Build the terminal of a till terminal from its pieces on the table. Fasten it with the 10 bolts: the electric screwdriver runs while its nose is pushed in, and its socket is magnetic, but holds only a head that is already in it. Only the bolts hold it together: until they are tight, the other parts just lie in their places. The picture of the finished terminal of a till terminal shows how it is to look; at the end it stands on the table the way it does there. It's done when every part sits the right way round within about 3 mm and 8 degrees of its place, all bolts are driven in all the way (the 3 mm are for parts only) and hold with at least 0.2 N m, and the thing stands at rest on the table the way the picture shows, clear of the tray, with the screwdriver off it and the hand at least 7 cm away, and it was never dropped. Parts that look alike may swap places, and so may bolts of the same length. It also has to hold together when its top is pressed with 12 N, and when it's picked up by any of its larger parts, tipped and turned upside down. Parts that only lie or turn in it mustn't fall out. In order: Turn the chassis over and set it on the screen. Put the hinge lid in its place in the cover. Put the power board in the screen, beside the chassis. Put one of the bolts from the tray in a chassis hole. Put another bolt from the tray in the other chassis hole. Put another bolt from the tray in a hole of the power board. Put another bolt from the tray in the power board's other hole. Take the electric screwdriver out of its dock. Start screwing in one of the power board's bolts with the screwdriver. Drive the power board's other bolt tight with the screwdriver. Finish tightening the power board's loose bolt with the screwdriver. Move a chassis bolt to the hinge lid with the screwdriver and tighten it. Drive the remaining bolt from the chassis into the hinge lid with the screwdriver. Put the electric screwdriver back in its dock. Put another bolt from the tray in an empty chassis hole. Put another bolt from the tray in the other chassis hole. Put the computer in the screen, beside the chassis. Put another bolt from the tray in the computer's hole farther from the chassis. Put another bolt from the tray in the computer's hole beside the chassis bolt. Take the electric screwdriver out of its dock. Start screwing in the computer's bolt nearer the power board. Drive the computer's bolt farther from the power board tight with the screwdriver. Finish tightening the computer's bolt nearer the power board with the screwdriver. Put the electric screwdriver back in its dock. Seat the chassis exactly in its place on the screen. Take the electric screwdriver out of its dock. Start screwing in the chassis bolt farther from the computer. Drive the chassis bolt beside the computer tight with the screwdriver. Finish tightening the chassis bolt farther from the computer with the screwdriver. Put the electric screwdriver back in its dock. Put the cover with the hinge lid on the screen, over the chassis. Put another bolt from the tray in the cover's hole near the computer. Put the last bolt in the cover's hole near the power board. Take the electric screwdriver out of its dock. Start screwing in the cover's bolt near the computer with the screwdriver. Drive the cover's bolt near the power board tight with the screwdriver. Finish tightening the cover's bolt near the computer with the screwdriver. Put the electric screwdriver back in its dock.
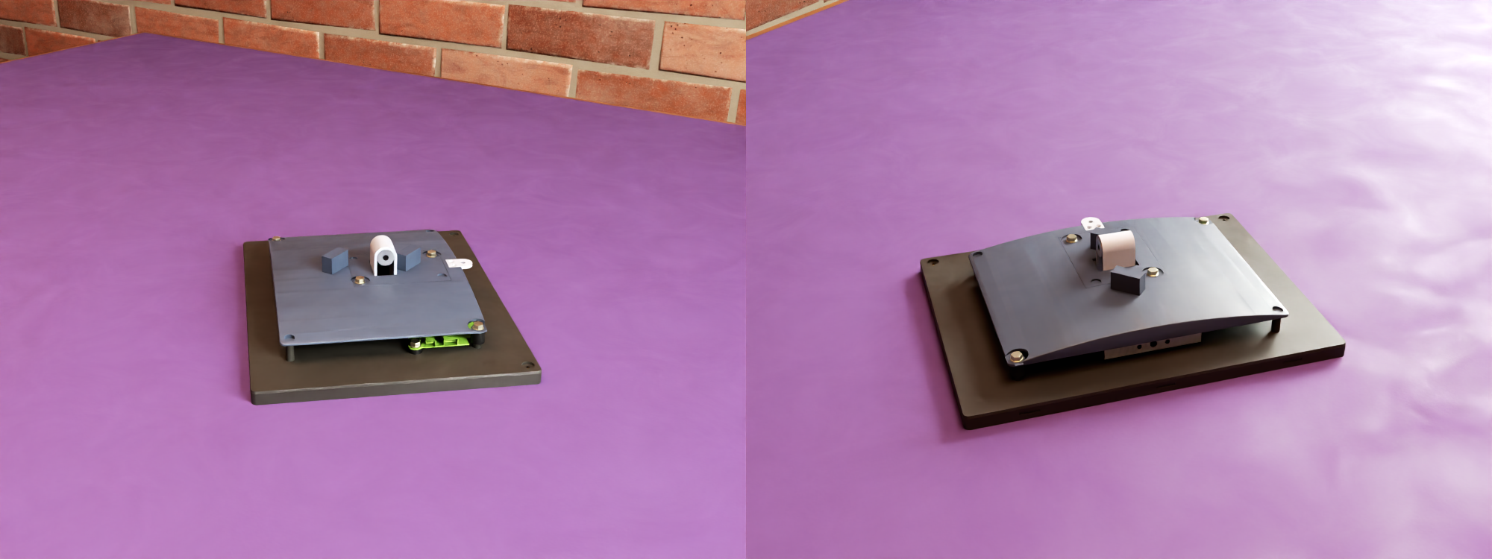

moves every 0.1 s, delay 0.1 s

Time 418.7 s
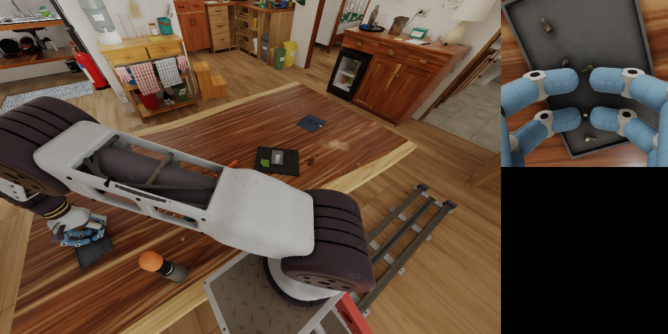C550 R357656302509598483411501455006t518489630i518511630m482511631r482490631e428541296 E466550

Rt500505500i500495500m500495500r500505500
Rt500504500i500495500m500499500r500501500
Rt500499499i500499499m500498498r500502498
Rt500500499i500497498m500495497r500504497
hold
